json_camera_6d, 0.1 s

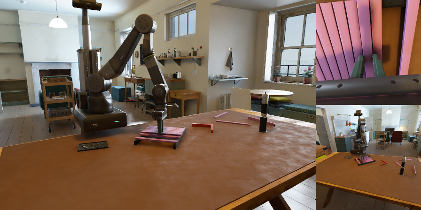R 15 145 1203, 2 98 18, -28 18 -94, 19. Base. Camera 415, -1 -98 -19
{"arm": {"position": [0.015, 0.145, 1.203], "rotation": [0.959, 0.037, -0.282, -0.284, 0.180, -0.942], "gripper": 0.019}, "base": [0.000, 0.000, 0.000]}

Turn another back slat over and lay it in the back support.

{"arm": {"position": [0.015, 0.148, 1.203], "rotation": [0.959, 0.037, -0.282, -0.284, 0.180, -0.942], "gripper": 0.000}, "base": [0.000, 0.000, 0.000]}
